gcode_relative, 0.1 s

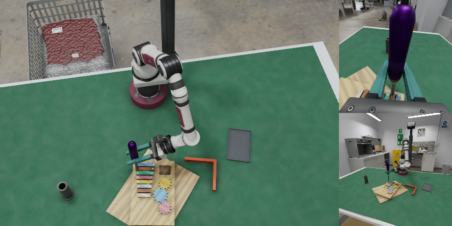R 374 -113 161, 2 -93 -36, -100 -2 -1, 31. Camera 978 -49 1504, -50 7 -87, 16 99 -1

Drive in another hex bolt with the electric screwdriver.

G91 G1 X-0.7 Y-0.1 Z0.3 A0.0 B0.0 C0.0 S0.0
